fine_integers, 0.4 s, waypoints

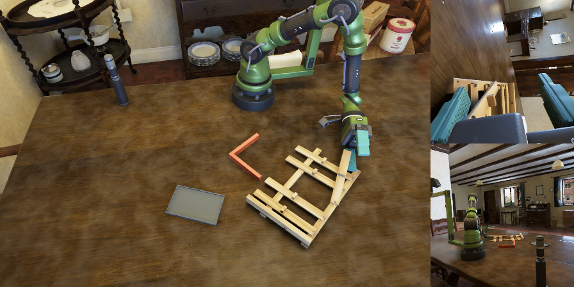R 408 211 827, 94 -28 -21, 20 -6 98, 92. Camera 884 -242 1508, -66 6 -74, 14 99 -4
40790,21100,82669,15059,11205,9066,9194

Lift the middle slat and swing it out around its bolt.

41155,21040,82219,15339,11461,8920,9389
